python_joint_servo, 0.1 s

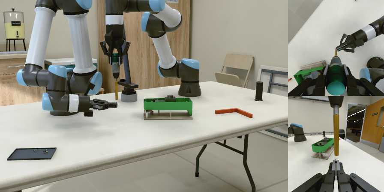R joints -48 13 141 76 33 10, 411 -309 100, 25 96 -12, 97 -25 0, 2. L joints 54 44 35 78 90 9, 416 -287 303, 0 0 -100, -71 -71 -1, 33. Camera 1699 -909 452, -84 50 -21, 51 86 0
right.servo_j([-0.832, 0.218, 2.467, 1.329, 0.584, 0.180])
right.gripper.move(0.002)
left.servo_j([0.934, 0.771, 0.605, 1.370, 1.571, 0.150])
left.gripper.move(0.033)

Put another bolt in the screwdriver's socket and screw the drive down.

right.gripper.move(0.000)
left.servo_j([0.935, 0.768, 0.609, 1.371, 1.571, 0.151])
left.gripper.move(0.023)
